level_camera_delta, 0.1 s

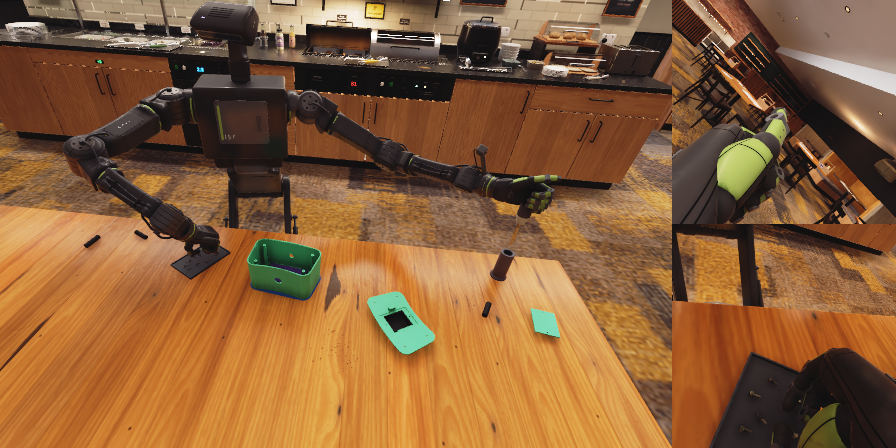R -375 723 806, -21 98 6, 67 10 74, 2, tips 18 34 106, 18 60 108, 6 43 74, -10 40 66, -22 39 59. L 527 447 718, 11 -3 -99, -98 17 -12, 0, tips 54 -100 78, 22 -47 80, 5 -41 78, -11 -39 77, -29 -50 80. Base. Camera 748, 3 59 80, 100 -5 0

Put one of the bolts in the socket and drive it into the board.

R500500500500500500501t500500500i500500499m500500500r500500500l501500500 L500500500501500500500t501500500i500500497m500499497r500499498l500500499 B500500500
